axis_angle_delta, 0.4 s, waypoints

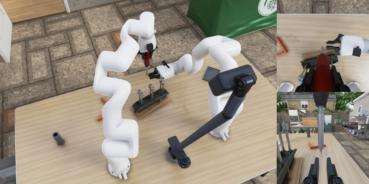R 531 -71 127, 1 100 1, 100 -1 0, 16. L 527 -27 335, -1 -1 -100, 0 -100 1, 34. Camera -383 346 1256, 57 -19 -80, -35 -94 -2

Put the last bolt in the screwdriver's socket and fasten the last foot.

right position: -3.7 -9.4 1.3; rotation: -1.00 0.00 0.02 22.4
left position: -8.7 5.4 6.4; gripper: 0.0
